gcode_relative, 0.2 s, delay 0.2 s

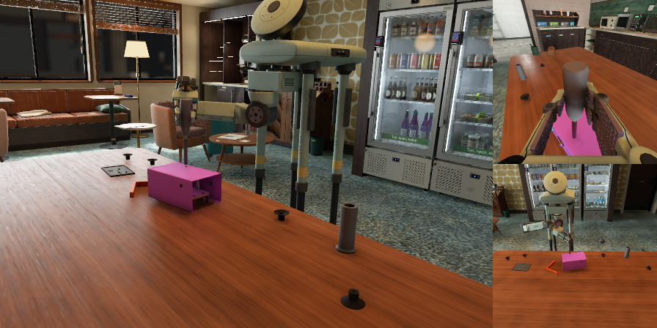R 692 171 266, 47 81 -35, 86 -50 1, 31. Base. Camera 1307 1246 419, -61 -76 -24, -78 62 2

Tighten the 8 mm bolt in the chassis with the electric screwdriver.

G91 G1 X0.2 Y0.7 Z-1.2 A0.0 B0.0 C0.0 S0.4
